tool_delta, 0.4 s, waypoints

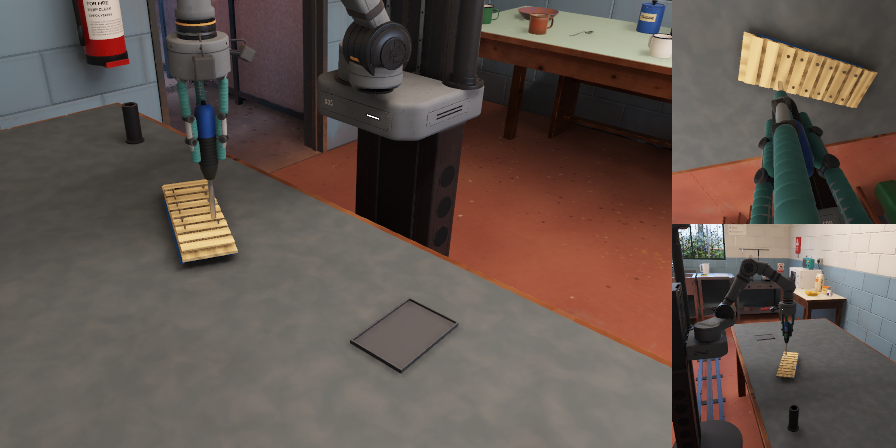R -221 428 1022, 0 100 0, -98 0 20, 34. Base. Camera 612, 1 49 87, 100 -1 0

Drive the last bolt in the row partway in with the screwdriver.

R493497500500500538486 B500500500
